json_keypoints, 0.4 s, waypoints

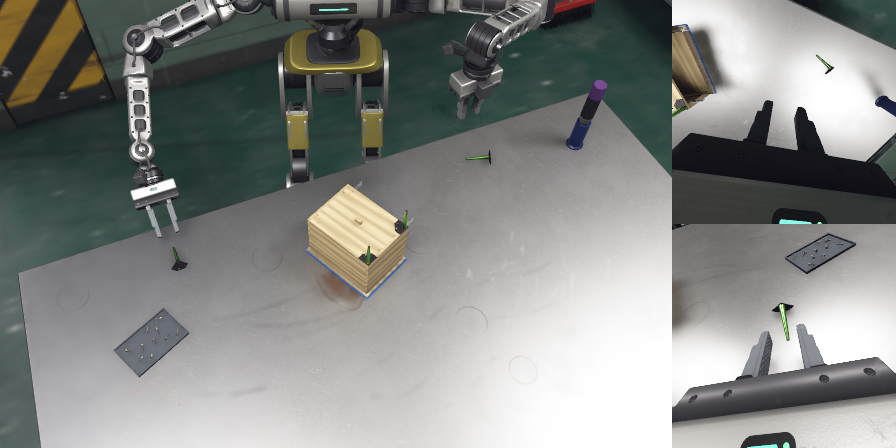R 549 -435 811, 81 30 -50, 35 -94 1, 34. L 400 311 1057, 0 1 -100, -43 90 1, 30. Base. Camera 1468 -22 2148, -57 1 -82, 3 100 -1
{"right": {"points": [451.9, -471.4, 871.5, 539.6, -409.9, 811.0, 558.6, -460.4, 811.3]}, "left": {"points": [399.8, 309.8, 1176.9, 389.0, 333.1, 1057.0, 410.7, 288.1, 1056.7]}, "base": [0.0, 0.0, 0.000]}

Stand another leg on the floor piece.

{"right": {"points": [496.0, -455.9, 835.2, 583.0, -393.5, 774.7, 602.6, -443.8, 775.0]}, "base": [-0.2, 0.0, 0.000]}
